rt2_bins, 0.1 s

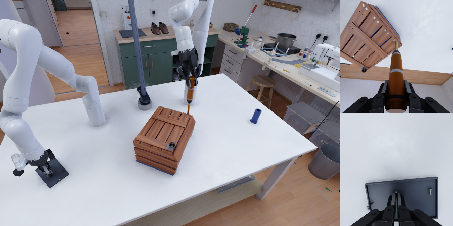R 380 -571 29, 0 0 -100, -90 -43 0, 2. L 347 166 370, 48 6 -87, -14 99 -1, 31. Camera 1016 -216 807, -71 29 -64, 36 93 3

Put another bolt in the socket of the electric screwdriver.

0 128 128 128 128 128 128 250 128 128 128 128 128 128 252
